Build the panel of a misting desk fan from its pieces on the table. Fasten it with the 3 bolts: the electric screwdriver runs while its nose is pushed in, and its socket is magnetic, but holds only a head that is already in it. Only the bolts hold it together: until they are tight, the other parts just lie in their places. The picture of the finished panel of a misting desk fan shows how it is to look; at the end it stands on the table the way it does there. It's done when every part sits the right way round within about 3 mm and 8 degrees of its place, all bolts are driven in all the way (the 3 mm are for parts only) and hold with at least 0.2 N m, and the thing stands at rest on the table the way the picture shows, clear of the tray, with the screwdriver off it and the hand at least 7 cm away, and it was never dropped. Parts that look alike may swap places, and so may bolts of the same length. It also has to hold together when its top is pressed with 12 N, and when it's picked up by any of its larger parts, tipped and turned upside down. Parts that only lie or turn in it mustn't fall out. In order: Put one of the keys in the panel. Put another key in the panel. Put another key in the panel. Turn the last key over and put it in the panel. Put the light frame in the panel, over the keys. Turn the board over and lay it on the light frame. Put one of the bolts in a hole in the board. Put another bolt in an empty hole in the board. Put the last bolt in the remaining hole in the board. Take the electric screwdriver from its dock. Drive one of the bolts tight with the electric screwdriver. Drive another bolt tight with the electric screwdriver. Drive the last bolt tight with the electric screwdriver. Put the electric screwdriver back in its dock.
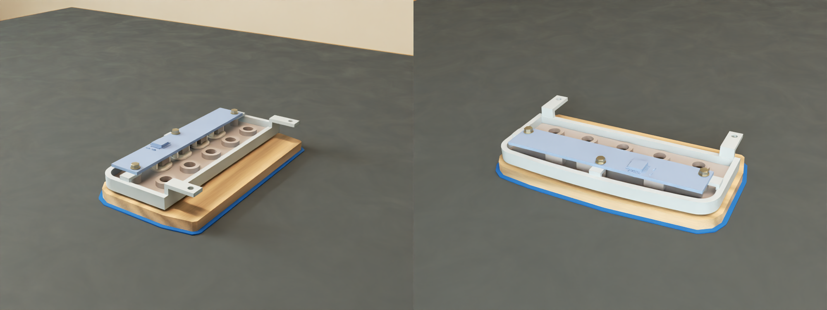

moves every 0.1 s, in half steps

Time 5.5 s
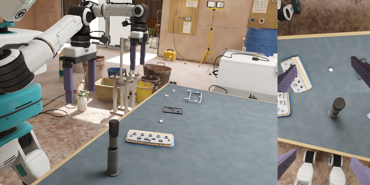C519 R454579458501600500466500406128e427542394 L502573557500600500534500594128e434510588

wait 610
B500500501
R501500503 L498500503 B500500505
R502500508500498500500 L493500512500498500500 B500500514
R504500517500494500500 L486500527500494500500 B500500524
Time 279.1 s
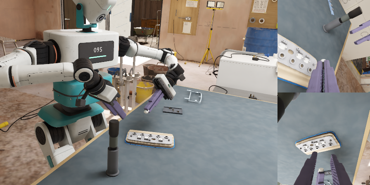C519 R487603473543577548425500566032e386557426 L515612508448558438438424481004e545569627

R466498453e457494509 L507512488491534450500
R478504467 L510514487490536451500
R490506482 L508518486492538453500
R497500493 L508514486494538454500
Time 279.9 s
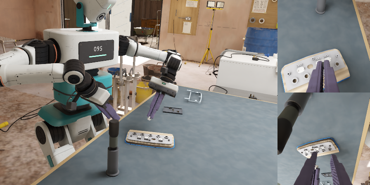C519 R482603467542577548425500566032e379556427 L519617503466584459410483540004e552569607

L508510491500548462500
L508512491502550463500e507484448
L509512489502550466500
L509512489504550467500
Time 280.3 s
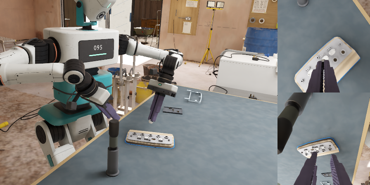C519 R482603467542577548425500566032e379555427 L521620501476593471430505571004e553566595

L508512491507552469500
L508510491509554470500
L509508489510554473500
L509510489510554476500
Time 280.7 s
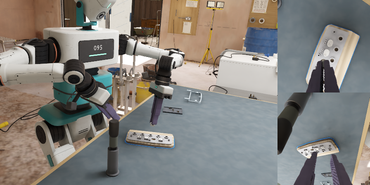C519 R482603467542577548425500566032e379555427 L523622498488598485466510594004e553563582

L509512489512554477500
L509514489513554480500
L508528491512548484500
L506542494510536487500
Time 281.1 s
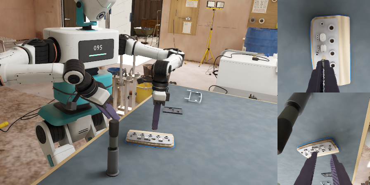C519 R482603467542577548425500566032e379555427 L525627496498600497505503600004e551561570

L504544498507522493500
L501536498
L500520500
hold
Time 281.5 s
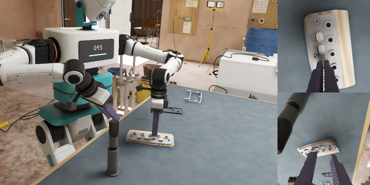C519 R482603467542577548425500566032e379555427 L525634496500600500512500599004e549564567

hold
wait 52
L500502500
L498508499
L498516499
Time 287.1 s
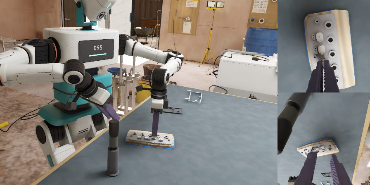C519 R482603467542577548425500566032e379555427 L525634496500600499511501599004e549564567

L500518500
L500514500
hold
L500502500
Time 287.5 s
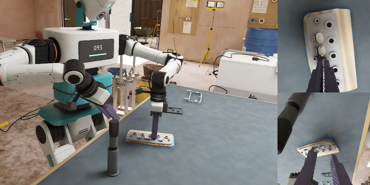C519 R482603467542577548425500566032e379555427 L525637496500600499511501599004e549566567

hold
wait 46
L500502500
L501504498
hold
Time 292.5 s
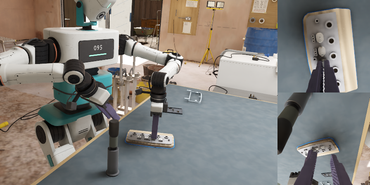C519 R482603467542577548425500566032e379555427 L525638496500600499511500599004e549566567

hold
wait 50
L500500500498500499514
L500502500498500499505
L500502500500500500500
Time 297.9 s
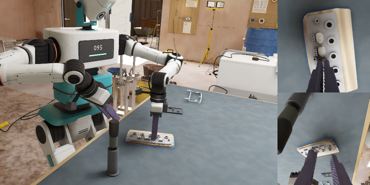C519 R482603467542577548425500566032e379555427 L525638496500600499511501599004e549566568

hold
hold
hold
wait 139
L500498500
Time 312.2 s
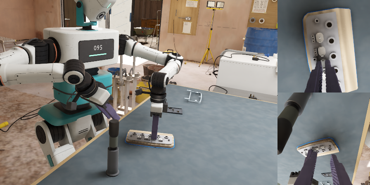C519 R482603467542577548425500566032e379555427 L525638496500600499511501599008e549566567

L500486500
L500466500500500500540
L509450515500496500540
L522440537500490500540
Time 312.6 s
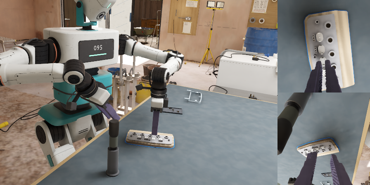C519 R482603467542577548425500566032e379555427 L526631497500600499510501599008e550563569

L534456563500484500540
L542482585500478500540
L547498595502476501540
L551502595502476501540
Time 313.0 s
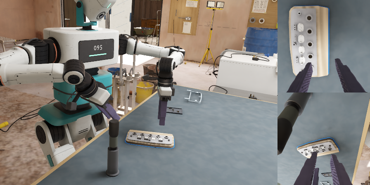C519 R482603467542577548425500566032e379555427 L534625514501600499495501600065e554560588

L551504595502476501534
L549502599502476501500
L549500596503476499500
L546502592503476499500
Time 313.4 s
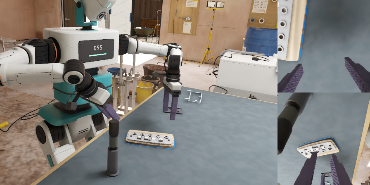C519 R482603467542577548425500566032e379555427 L546626536501600499476501597099e552559611

L546504592502476501500
L550504594500476500500
L551504595500476500500
L550504594502476501500
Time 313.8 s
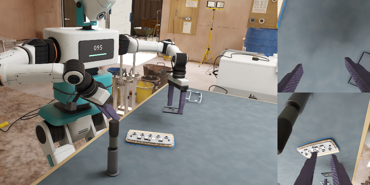C519 R482603467542577548425500566032e379555427 L556627557501600499459501591099e545556632

L549502592503474499500
L549502592501474498500
L550500594500476500500
L548498593502476501500
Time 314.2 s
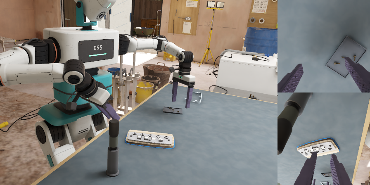C519 R482603467542577548425500566032e379555427 L567627577501600499442501582099e535553646

L547498591503476499500e462494538
L547498591501476498500
L546498592500476500500
L549500592500476500500
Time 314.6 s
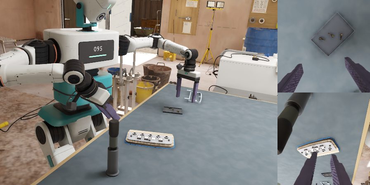C519 R482603467542577548425500566032e379556427 L578626598500600499428501569099e527551653

L550502590501476498500e482500514
L551502593503474499500
L549502592503474499500
L549500592501476498500
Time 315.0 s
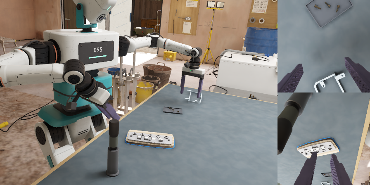C519 R482603467542577548425500566032e379557427 L589627618500600500416500554099e524550655

L548500593501476498500
L549500596501476498500
L550502594501476498500
L549504592501476498500
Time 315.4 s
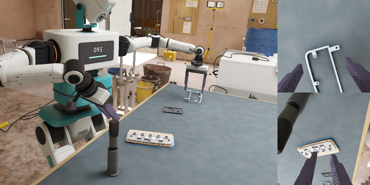C519 R482603467542577548425500566032e379557427 L599627639500600500407501538099e526551654

L541518575503480499500
L532536555503486499500
L519542533503492499500e523506479
L508538517
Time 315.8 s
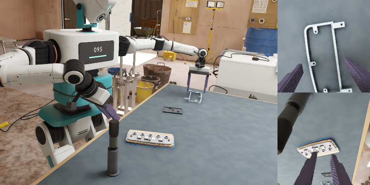C519 R482603467542577548425500566032e379556427 L606633652500600500404500527099e532554648

L502524504501500498500
L500510500
hold
hold
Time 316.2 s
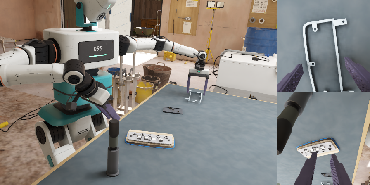C519 R482603467542577548425500566032e379556427 L606636653501600500404500526099e533554648

hold
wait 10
L500504500
L503518499
L503530499
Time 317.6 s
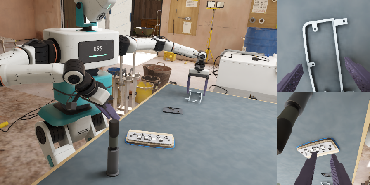C519 R482603467542577548425500566032e379556427 L606638653501600501404501527099e533554647

L501530498
L500524500
L499512502
hold
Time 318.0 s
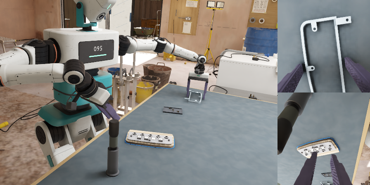C519 R482603467542577548425500566032e379556427 L607643653501600501404501526099e534556646

hold
L500500500500500500460
L500500500500500500460
L500500500500500500460
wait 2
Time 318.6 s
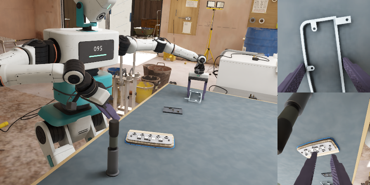C519 R482603467542577548425500566032e379556427 L606643653501600501404501527082e534556646

L500500500500500500490
L500500500500500500490
L500500500500500500490
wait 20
L500486500
L501468498
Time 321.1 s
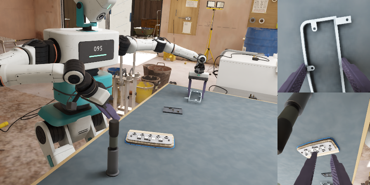C519 R482603467542577548425500566032e379556427 L606641653501600501404500527082e534555646

L497444489500502500500
L490426478500506500500
L476436455500512500500
L461462431499518502500
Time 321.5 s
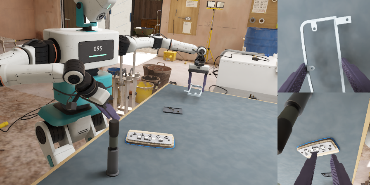C519 R482603467542577548425500566032e379556427 L603628646501600501406501533082e529551651

L451484416499522502500
L449496412499524502500
L452500411499524502500
L454500410497524501500
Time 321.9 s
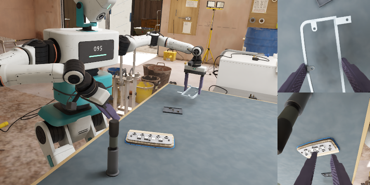C519 R482603467542577548425500566032e379556427 L592626626502600501413501549082e524548655

L453498409496524502500
L449498407498524503500
L448500406499524502500
L448500406499522502500
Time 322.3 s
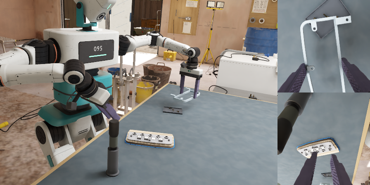C519 R482603467542577548425500566032e379556427 L581626606501600500423501564082e524548655

L446500410499522502500
L446498412499524502500
L448498413499524502500
L450500414499524502500
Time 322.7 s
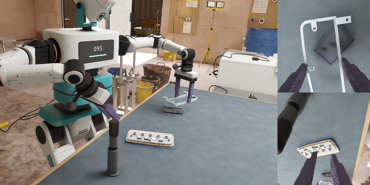C519 R482603467542577548425500566032e379556427 L570625586501600500436501577082e529551651

L451500413500524500500
L451500408500524500500
L452500407500524500500e545522446
Re500500500 L451500408499522502500
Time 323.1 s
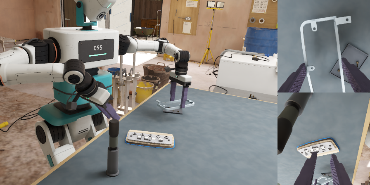C519 R482603467542577548425500566032e379555427 L559625566501600500451500587082e538556641

L453498409497522501500e544520433
L453498409498524499500
L453496409500524500500
L450502410499524502500
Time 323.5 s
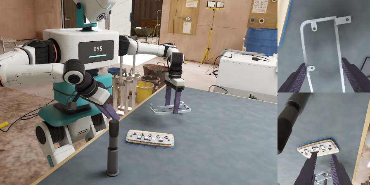C519 R482603467542577548425500566032e379556427 L548625546501600500468500595082e548561624

L453502409499524502500
L452500411500524500500
L450498410498524499500
L448496409497522501500
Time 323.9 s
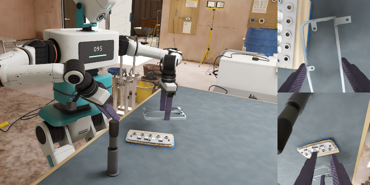C519 R482603467542577548425500566032e379556427 L537625526501600500486500599082e553565602

L449496412497522501500
L450498410498524499500
L452500411500524500500
L453504417500522500500
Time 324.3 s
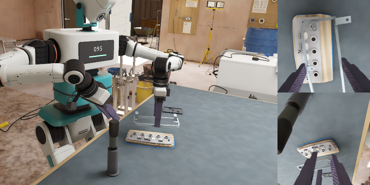C519 R482603467542577548425500566032e379556427 L526625506501600500503500600082e552567579

L463520435497518501500
L475538456497512501500
L486544477497506501500
L495538492498502499500
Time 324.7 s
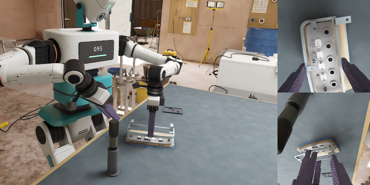C519 R482603467542577548425500566032e379556427 L521633498501600499511501599082e549570568

L500522500
L502508501
hold
hold
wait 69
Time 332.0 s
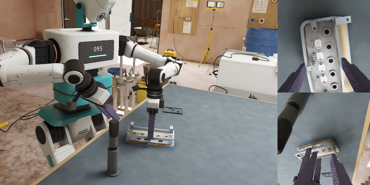C519 R482603467542577548425500566032e379556427 L521634498501600499511501599082e548571569

L500510500
L498522499
L498524499
L500518500
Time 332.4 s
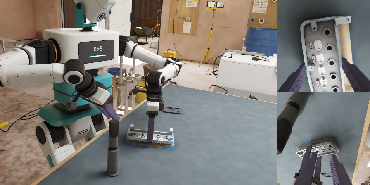C519 R482603467542577548425500566032e379556427 L521638498501600499511501599082e548573569

L500510500
hold
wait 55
L499504502
L498504503
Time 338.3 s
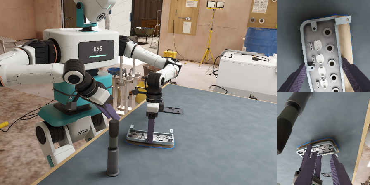C519 R482603467542577548425500566032e379556427 L521639498501600499511501599082e548573568

hold
hold
hold
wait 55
L500502500
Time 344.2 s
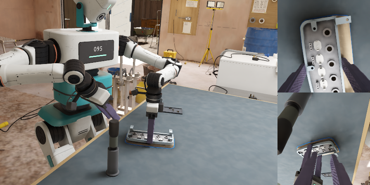C519 R482603467542577548425500566032e379556427 L521639498501600499511501599082e548574569

L500502500500500500514
L500502500500500500512
hold
L500500500
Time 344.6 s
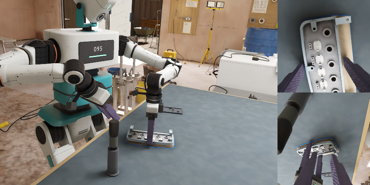C519 R482603467542577548425500566032e379556427 L521640498501600499511501599094e548574569

hold
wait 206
R500500500500500500507
R491502492497498498500 L500486500
R477506481494494499500 L500466500500500500460
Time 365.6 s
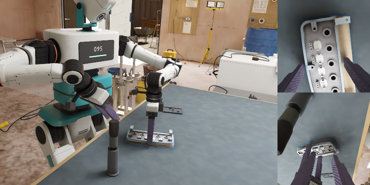C519 R481604466542578547424502565039e378556427 L521637498501600499511501599094e548573569

R457512464487488499500 L496444502490498508460
R442518445482482498500 L495428504478496520460
R436522432477476500500 L496430507468496532500
R441524421474472500500 L495440504461496540500
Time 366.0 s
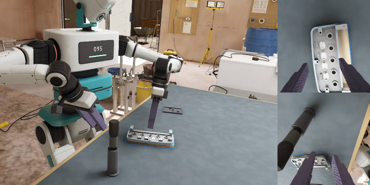C519 R469607453536584541415511552039e370556430 L520623499484597480507521597062e552571580

R452526411472468499500 L498450503456494544467
R462528401471466501500 L499452502455494545500
R478530399470464503500e522496490 L500452504456494544500
R495534398470462503500 L500452504458494545500
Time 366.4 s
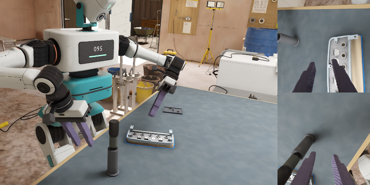C519 R462614431527591531405519524039e370555430 L520612500457575449490552585040e550575605

R509534398471462505500 L500452507457496546500
R522534401472464506500 L501450510457496546500
R532530402472464506500 L503450511460496546500
R540528402474462507500 L503450511460498546500
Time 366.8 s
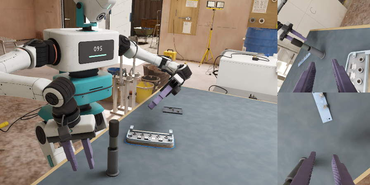C519 R467620410515597519402517493039e384557426 L520600502440537429467569565040e544581621

R543526404476462509500 L505452510462498542500
R543528404476464509500 L503458511467500538500e474534515
R542528406478464510500 L501466510475500529500
R543528409479464511500 L503478507481500519500
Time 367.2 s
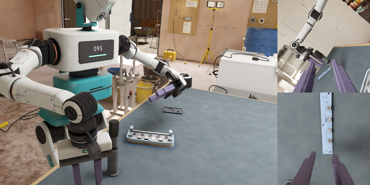C519 R475626389504600508407507463039e406558425 L521592505435505424449571548040e538588626

R535536425483470508500 L502488504488500511500
R525546445487478506500
R516546467491488504500
R508538486
